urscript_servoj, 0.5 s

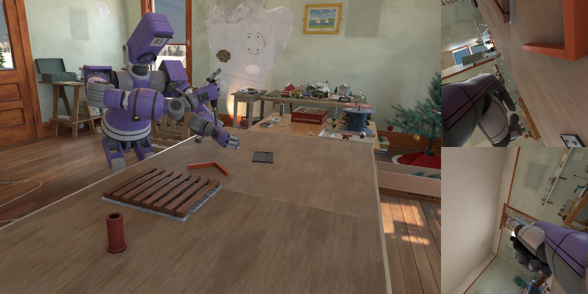R joints 123 18 -100 77 55 41 131, 548 162 1128, -52 79 33, 85 48 22, 0, tips 67 95 79, 21 34 77, 5 30 65, -11 29 63. L joints 73 28 -49 104 -21 -88 -12, 629 238 859, 35 88 -32, -91 40 9, 0, tips 17 -36 106, 18 -58 108, 7 -43 74, -10 -41 66. Torso joints 321. Base. Camera 1610 -568 1237, -78 56 -29, 57 82 2
servoj([2.1422, 0.3208, -1.7415, 1.3503, 0.9634, 0.7176, 2.2864]) # right
rq_move(255) # right
set_thumb([0.067, 0.095, 0.079]) # right
set_index([0.021, 0.034, 0.077]) # right
set_middle([0.005, 0.030, 0.065]) # right
set_ring([-0.011, 0.029, 0.063]) # right
servoj([1.2737, 0.4958, -0.8586, 1.8080, -0.3751, -1.5332, -0.2034]) # left
rq_move(255) # left
set_thumb([0.017, -0.036, 0.106]) # left
set_index([0.018, -0.058, 0.108]) # left
set_middle([0.007, -0.043, 0.074]) # left
set_ring([-0.010, -0.041, 0.066]) # left
set_torso([0.321])
set_base([0.000, 0.000, 0.0000])

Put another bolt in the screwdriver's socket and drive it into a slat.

servoj([2.2622, 0.5243, -1.8487, 1.5389, 0.8707, 0.6202, 2.2691]) # right
set_thumb([0.064, 0.096, 0.079]) # right
set_index([0.021, 0.034, 0.073]) # right
set_middle([0.005, 0.032, 0.062]) # right
set_ring([-0.011, 0.031, 0.062]) # right
servoj([1.2543, 0.6100, -0.6110, 1.8147, 0.0708, -1.4592, -0.1974]) # left
set_index([0.018, -0.057, 0.108]) # left
set_middle([0.007, -0.044, 0.074]) # left
set_ring([-0.010, -0.040, 0.066]) # left
set_torso([0.323])
